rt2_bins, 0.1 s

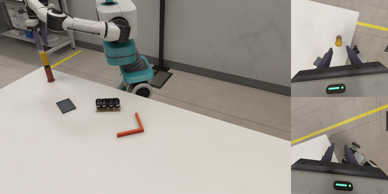R 472 -293 247, 0 0 -100, -94 -34 0, 42. L 492 -21 248, 1 0 -100, -39 -92 0, 58. Base. Camera 204 1393 799, -19 -79 -59, -97 25 -2

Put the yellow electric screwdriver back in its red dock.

0 128 128 128 128 128 128 172 125 128 130 128 128 128 140 128 128 128
